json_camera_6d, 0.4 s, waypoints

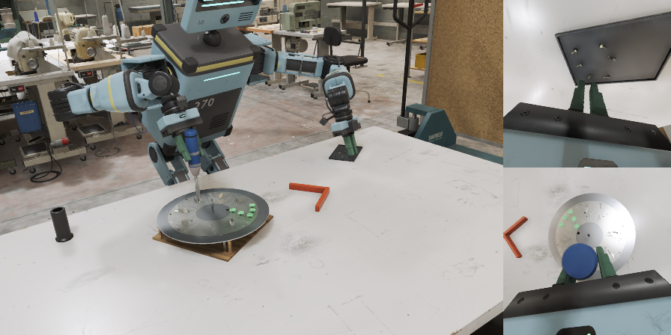R -160 -35 1232, 39 92 -1, -74 31 -60, 34. L 373 -59 1656, 28 95 14, 73 -31 61, 11. Base. Camera 645, -6 -92 -39
{"right": {"position": [-0.160, -0.035, 1.232], "rotation": [0.552, -0.237, -0.799, -0.739, 0.305, -0.601], "gripper": 0.034}, "left": {"position": [0.373, -0.059, 1.656], "rotation": [-0.622, 0.068, 0.780, 0.732, -0.306, 0.609], "gripper": 0.011}, "base": [0.000, 0.000, 0.000]}

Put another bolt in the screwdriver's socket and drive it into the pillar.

{"right": {"position": [-0.159, -0.032, 1.235], "rotation": [0.556, -0.241, -0.795, -0.734, 0.307, -0.606], "gripper": 0.000}, "left": {"position": [0.370, -0.059, 1.659], "rotation": [-0.689, 0.099, 0.718, 0.658, -0.330, 0.677], "gripper": 0.011}, "base": [0.001, 0.000, -0.001]}
